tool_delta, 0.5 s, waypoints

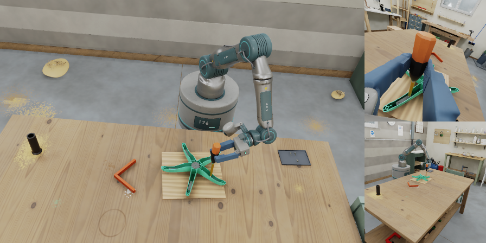R 196 1099 936, -93 24 -27, -28 0 96, 31. Base. Camera 1283, 4 70 71, 100 -6 0

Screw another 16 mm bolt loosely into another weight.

R497500501500499499491 B500501500
